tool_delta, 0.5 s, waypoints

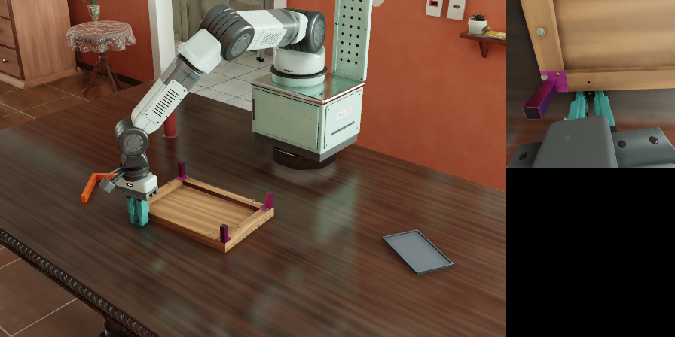R -287 803 1299, -1 100 0, 89 1 -46, 14. Camera 815, 0 46 89, 100 0 0

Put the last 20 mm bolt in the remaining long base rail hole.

R500500500500500500491
